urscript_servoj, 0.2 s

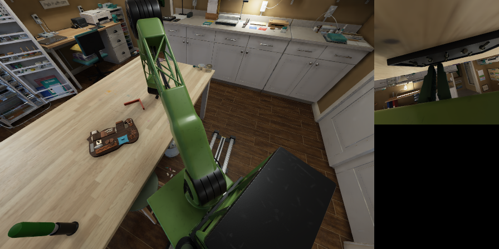R joints 15 50 115 -145 45 -10, 906 -329 16, 61 -58 -54, 69 72 0, 6. Torso joints 555. Base. Camera -1 145 710, 48 -41 -78, -65 -76 0
servoj([0.2645, 0.8779, 2.0054, -2.5274, 0.7779, -0.1758])
rq_move(241)
set_torso([0.555])
set_base([0.000, 0.000, 0.0000])

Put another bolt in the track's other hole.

servoj([0.2528, 0.8399, 1.9984, -2.4390, 0.7409, -0.2347])
rq_move(255)
set_base([0.000, 0.000, -0.0001])
